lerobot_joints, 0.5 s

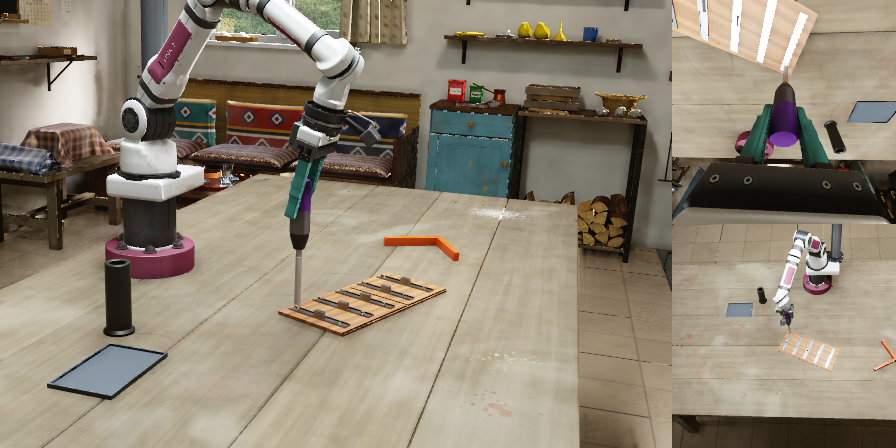R joints 20 31 88 -30 91 141, 349 -145 946, -26 3 -96, -11 -99 0, 33. Camera 752 -1339 1242, -26 93 -25, 96 28 4
{"j1.pos": 20.4, "j2.pos": 31.4, "j3.pos": 87.8, "j4.pos": -30.4, "j5.pos": 90.5, "j6.pos": 140.8, "grip.pos": 42}

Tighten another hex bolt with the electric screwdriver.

{"j1.pos": 19.8, "j2.pos": 32.1, "j3.pos": 89.1, "j4.pos": -29.2, "j5.pos": 87.9, "j6.pos": 142.4, "grip.pos": 30}
